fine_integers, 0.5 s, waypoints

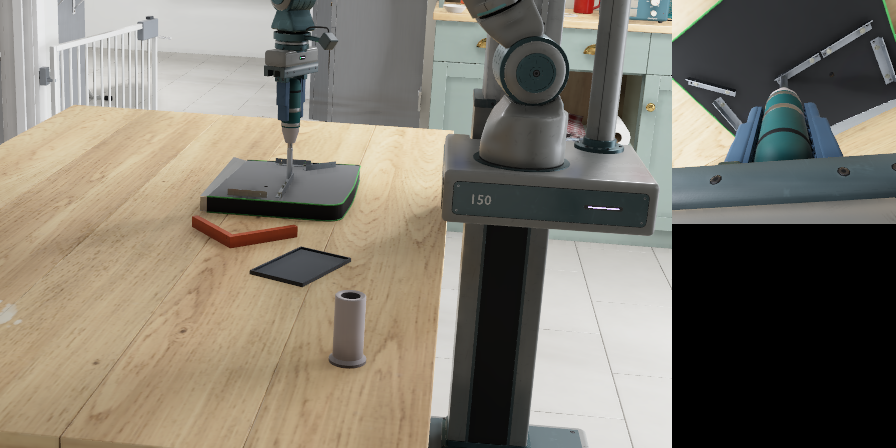R -101 -423 160, 1 1 -100, 89 -46 0, 36. Base. Camera 1964 -152 581, -95 -8 -29, -10 99 4
-10149,-42344,15995,-26776,-16294,-230,3607,0,0,0

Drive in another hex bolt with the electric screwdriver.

-10153,-42353,16497,-26791,-16282,-211,2607,-1,-13,2
